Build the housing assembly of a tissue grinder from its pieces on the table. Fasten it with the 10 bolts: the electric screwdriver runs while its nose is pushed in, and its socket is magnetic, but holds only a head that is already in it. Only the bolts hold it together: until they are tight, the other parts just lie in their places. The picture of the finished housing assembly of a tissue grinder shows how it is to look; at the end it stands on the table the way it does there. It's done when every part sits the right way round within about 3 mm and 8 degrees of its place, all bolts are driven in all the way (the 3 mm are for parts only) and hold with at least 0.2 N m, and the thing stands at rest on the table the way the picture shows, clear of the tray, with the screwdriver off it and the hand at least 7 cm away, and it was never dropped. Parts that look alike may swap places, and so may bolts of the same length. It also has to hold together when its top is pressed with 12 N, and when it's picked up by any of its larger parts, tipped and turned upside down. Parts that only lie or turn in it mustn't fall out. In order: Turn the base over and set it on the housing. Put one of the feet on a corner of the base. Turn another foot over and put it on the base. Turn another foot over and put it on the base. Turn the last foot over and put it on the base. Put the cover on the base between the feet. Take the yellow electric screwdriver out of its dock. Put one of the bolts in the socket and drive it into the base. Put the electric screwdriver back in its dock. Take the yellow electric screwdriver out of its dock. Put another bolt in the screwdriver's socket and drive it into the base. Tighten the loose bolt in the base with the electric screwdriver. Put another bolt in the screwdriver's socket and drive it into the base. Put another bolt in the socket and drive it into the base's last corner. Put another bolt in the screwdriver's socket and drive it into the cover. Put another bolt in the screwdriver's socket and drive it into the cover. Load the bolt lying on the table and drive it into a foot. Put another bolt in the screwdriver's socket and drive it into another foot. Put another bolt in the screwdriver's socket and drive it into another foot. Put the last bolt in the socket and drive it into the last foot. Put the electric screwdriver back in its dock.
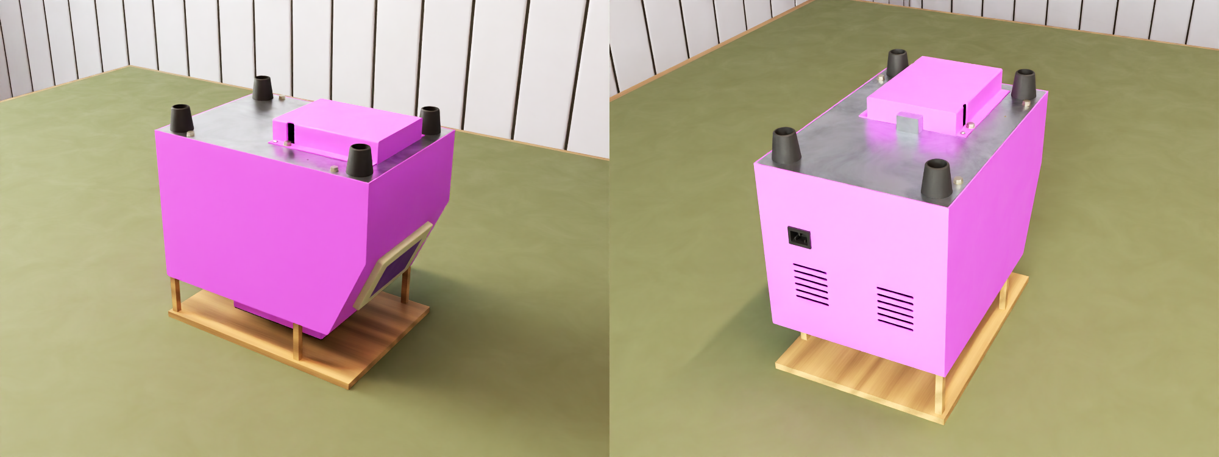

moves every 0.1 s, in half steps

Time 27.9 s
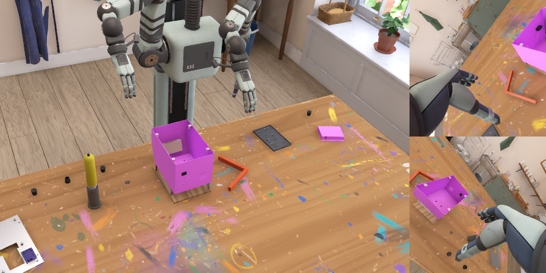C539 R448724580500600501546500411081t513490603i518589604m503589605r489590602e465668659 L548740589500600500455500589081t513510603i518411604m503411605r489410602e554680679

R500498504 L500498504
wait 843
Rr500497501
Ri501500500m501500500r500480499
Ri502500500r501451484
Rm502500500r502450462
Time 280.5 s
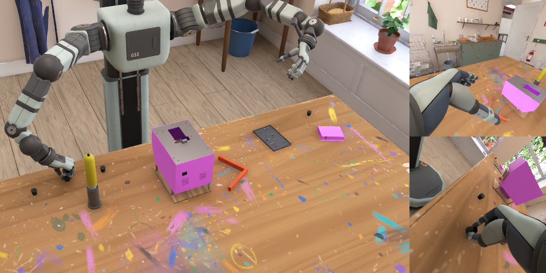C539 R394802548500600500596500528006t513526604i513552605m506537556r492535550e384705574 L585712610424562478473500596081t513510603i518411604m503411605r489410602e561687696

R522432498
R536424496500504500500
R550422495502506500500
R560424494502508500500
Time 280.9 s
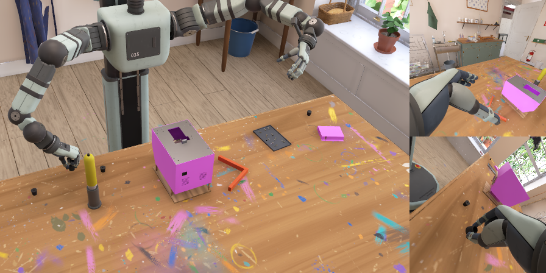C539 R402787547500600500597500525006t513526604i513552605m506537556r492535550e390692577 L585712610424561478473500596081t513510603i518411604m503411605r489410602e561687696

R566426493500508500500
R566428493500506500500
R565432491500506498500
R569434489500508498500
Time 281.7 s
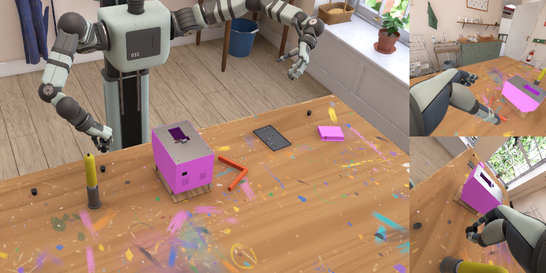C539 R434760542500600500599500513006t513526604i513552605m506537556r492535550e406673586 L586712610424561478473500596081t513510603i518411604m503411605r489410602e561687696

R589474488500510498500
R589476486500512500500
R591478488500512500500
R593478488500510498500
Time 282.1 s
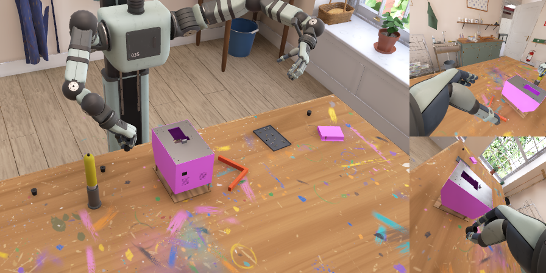C539 R454755539499600501600501505006t513526604i513552605m506537556r492535550e414672588 L586712610424561478473500596081t513510603i518411604m503411605r489410602e561687696

R591478488498510498500
R591478486498510500500
R593478486500510500500
R593480488500510498500
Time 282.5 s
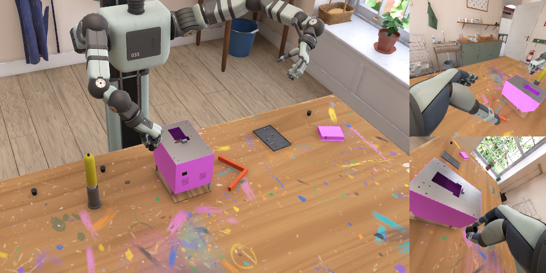C539 R475751536499600501600501497006t513526604i513552605m506537556r492535550e422675589 L586712610424561478473500596081t513510603i518411604m503411605r489410602e561687696

R585486489500510498500
R573498490498510498500
R555510492498508500500
R534518496
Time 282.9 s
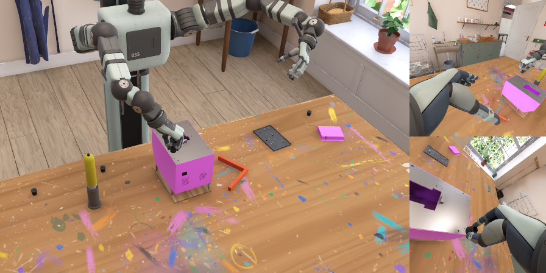C539 R492750534499600500600501491006t513526604i513552605m506537556r492535550e429682588 L586713610424561478473500596081t513510603i518411604m503411605r489410602e561687696

R516522500500502498500
R504518502
R496512502
Ri501494498
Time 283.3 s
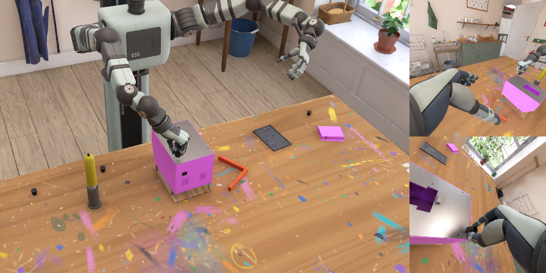C539 R494754533500600500599500490006t513526604i513552605m506537556r492535550e431685587 L586712610424561478473500596081t513510603i518411604m503411605r489410602e561687696

R496500502
hold
hold
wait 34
Ri501494499
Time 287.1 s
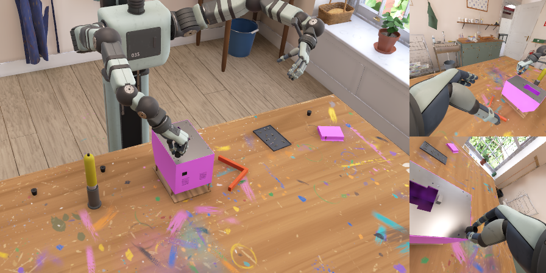C539 R494754533500600500599500490006t513526604i513552605m506537556r492535550e431685587 L586712610424561478473500596081t513510603i518411604m503411605r489410602e561687696

hold
hold
hold
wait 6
Rt501506499
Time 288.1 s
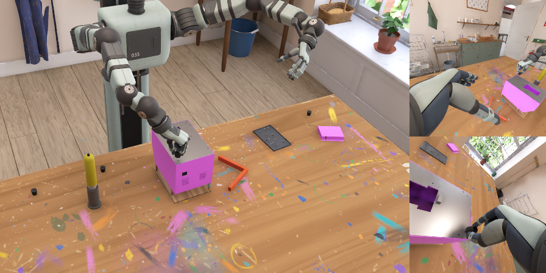C539 R494754533500600500599500490006t513526604i513552606m506537556r492535550e431685587 L586712610424561478473500596081t513510603i518411604m503411605r489410602e561687696

hold
hold
hold
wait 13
R498500502
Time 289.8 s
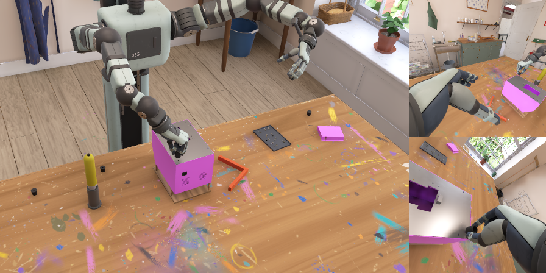C539 R494754533500600500599500490006t513526605i513552606m506537556r492535550e431685587 L586712610424561478473500596081t513510603i518411604m503411605r489410602e561687696

R498506500
R500514500
R500520500i501493498
R500522502
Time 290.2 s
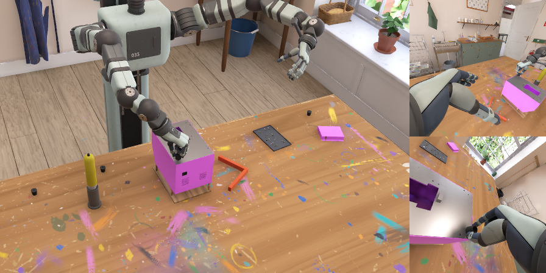C539 R495757533500600500599500490006t513526605i513552606m506537556r492535550e432687586 L586712610424561478473500596081t513510603i518411604m503411605r489410602e561687696

R500514502
R498508500t500504499i500496499
Rt500501500i500499500
Rt500499500i500501500
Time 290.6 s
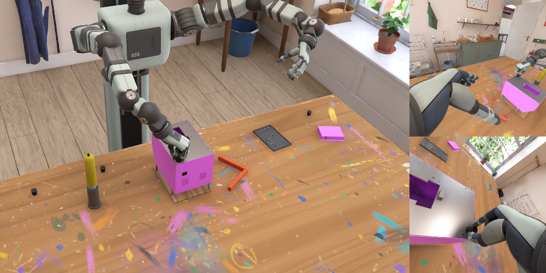C539 R495759533500600500599500490006t513526605i513552606m506537556r492535550e432688586 L586712610424561478473500596081t513510603i518411604m503411605r489410602e561687696

hold
Rt500499500i500501500
R496500502t500499500i500501500
Rt500496500i500504500
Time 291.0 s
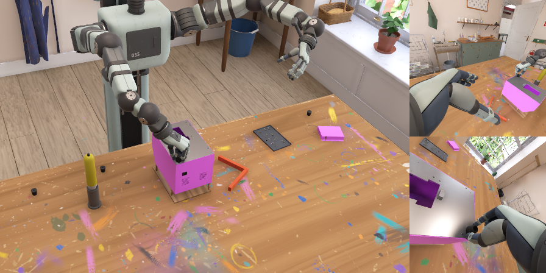C539 R495760533500600500599500490009t513524605i513554606m506537556r492535550e432688586 L586713610424561478473500596081t513510603i518411604m503411605r489410602e561687696

Rt500493499i500508499m500500502r500499502
Ri500508499m500500504r500499504
Rt500496500i500505500m500500505r500499504
Ri500501500m500500504r500500503
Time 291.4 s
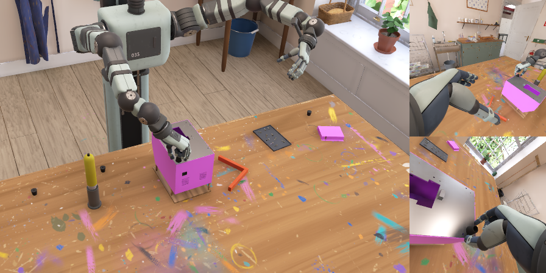C539 R495760533500600500599500490019t513518604i513562605m506537559r492534553e432688586 L586712610424561478473500596081t513510603i518411604m503411605r489410602e561687696

Rr500500502
hold
Rm500500501
R496496502r500500501
R498488502
R498474502
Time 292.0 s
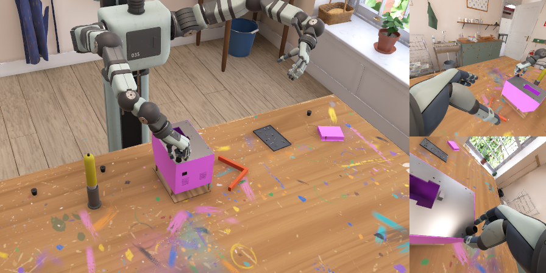C539 R495759533500600500599500490020t513517605i513562605m506537562r492534555e432688586 L586712610424561478473500596081t513510603i518411604m503411605r489410602e561687696

R496448502
R494430503
R494436503
R496456502
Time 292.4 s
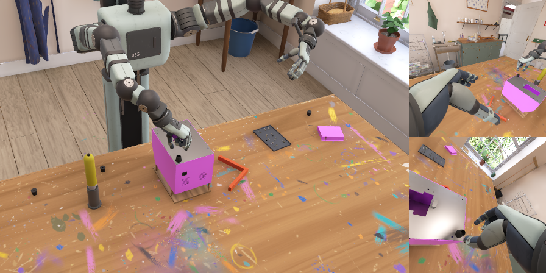C539 R495747533500600500599500490020t513517605i513562605m506537562r492534556e430682588 L586712610424561478473500596081t513510603i518411604m503411605r489410602e561687696

R496478500
hold
hold
hold
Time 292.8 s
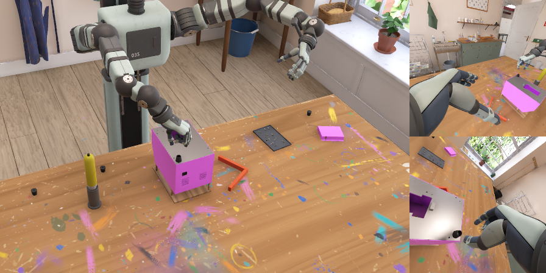C539 R495744533500600500599500490020t513517605i513562605m506537562r492534556e429682588 L586713610424561478473500596081t513510603i518411604m503411605r489410602e561687696

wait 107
Rt500501500
R490500505i500499500
R479504510
R462510518
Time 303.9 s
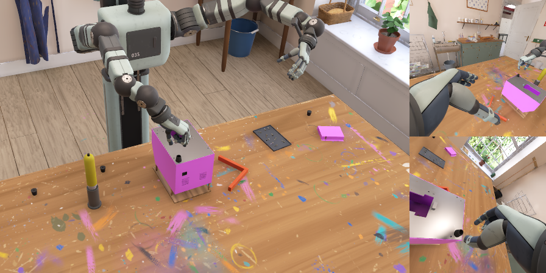C539 R493745534500600500599500490019t513518605i513561605m506537562r492534556e429680589 L586713610424561478473500596081t513510603i518411604m503411605r489410602e561687696

R446516526
R431522532
R419526535
R415532535
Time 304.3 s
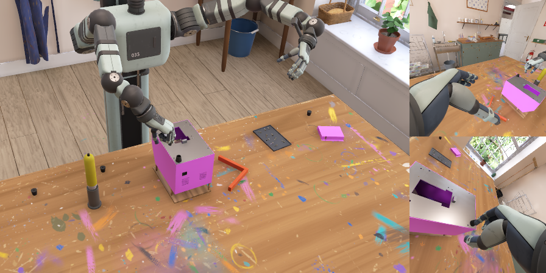C539 R479749540500600500599500490018t513518605i513561605m506537562r492534556e426671593 L586712610424561478473500596081t513510603i518411604m503411605r489410602e561687696

R415538535
R419546535
R425552534
R427556532
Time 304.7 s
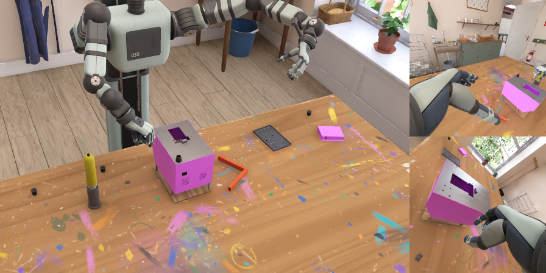C539 R463759547501600500599499490018t513518605i513561605m506537562r492534556e422668595 L586712610424561478473500596081t513510603i518411604m503411605r489410602e561687696

R429558530
R429560532
R431560532
R431560532
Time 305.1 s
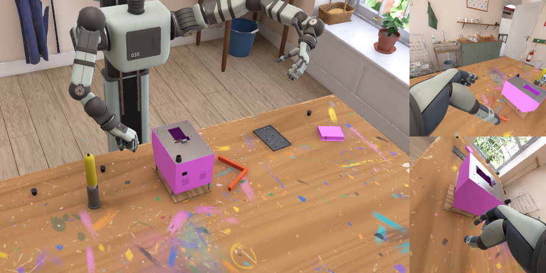C539 R448772554501600500599499489018t513518605i513561605m506537562r492534556e418671591 L586712610424561478473500596081t513510603i518411604m503411605r489410602e561687696

R429560532
R427562532
R429562530
R437554527
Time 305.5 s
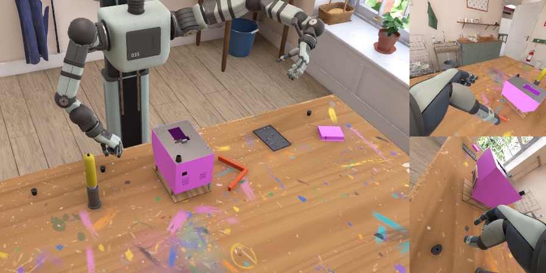C539 R433786560501600500599499489018t513518605i513561605m506537562r492534556e412678584 L586712610424561478473500596081t513510603i518411604m503411605r489410602e561687696

R444546524
R460534518
R473522513
R485510508
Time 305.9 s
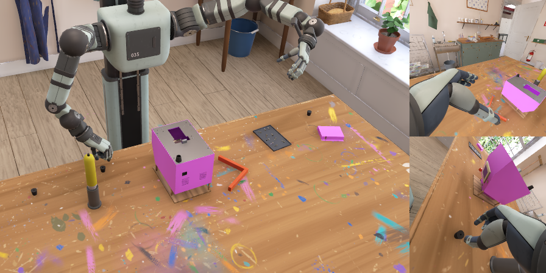C539 R424793564501600500599499489018t513518605i513561605m506537562r492534556e406684580 L585712610424561478473500596081t513510603i518411604m503411605r489410602e561687696

hold
hold
hold
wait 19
R498506500
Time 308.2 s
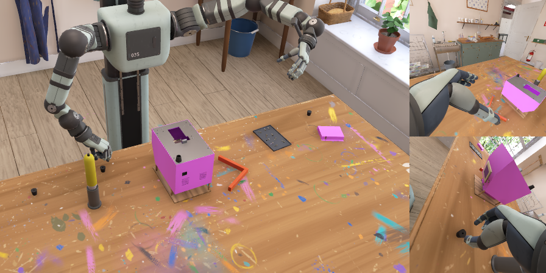C539 R423794564501600500599499489018t513518605i513561605m506537562r492534556e406684579 L586712610424561478473500596081t513510603i518411604m503411605r489410602e561687696

R498512500
R498524500
R498536500
R498538500
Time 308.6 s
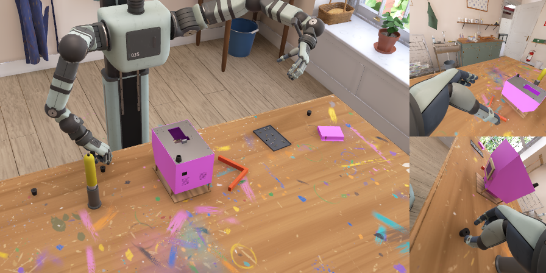C539 R423799564501600500599499489018t513518605i513561605m506537562r492534556e405689577 L586712610424561478473500596081t513510603i518411604m503411605r489410602e561687696

R498534500
R498524500
R498514502
R498506500
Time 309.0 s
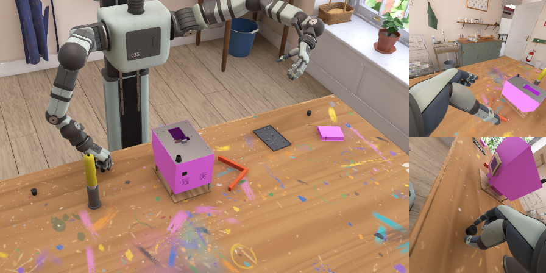C539 R423805564501600500599499489018t513518605i513561605m506537562r492534556e405694576 L586712610424561478473500596081t513510603i518411604m503411605r489410602e561687696

hold
hold
Rt500501500
Rt500505500i500497500
Rt500505500i500496500
